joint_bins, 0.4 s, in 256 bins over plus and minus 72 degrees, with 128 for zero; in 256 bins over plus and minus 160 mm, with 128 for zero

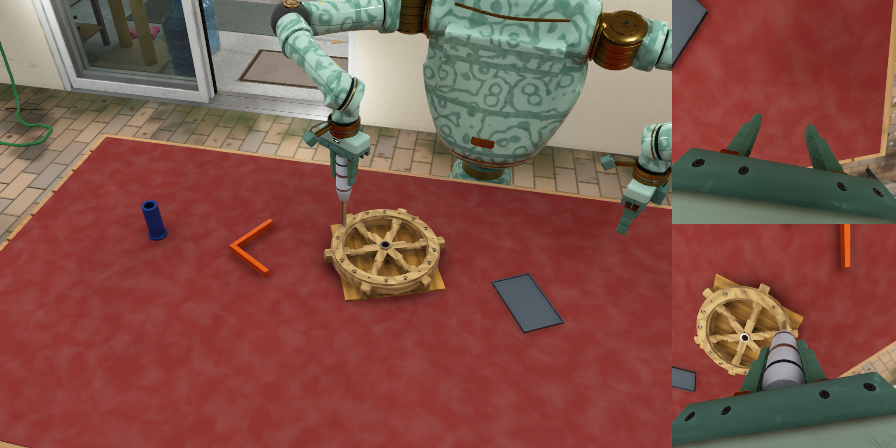R joints 105 51 -102 105 -118 98 -136, 484 -253 198, 1 0 -100, -34 -94 -1, 37. L joints 74 89 -86 135 -132 91 -86, 311 363 131, 0 0 -100, -95 30 0, 60. Torso joints 308. Base. Camera 1419 131 985, -67 -29 -68, -39 92 -1

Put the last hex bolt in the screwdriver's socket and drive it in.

127 128 128 128 128 127 128 63 128 128 128 128 128 128 128 140 128 128 128 128
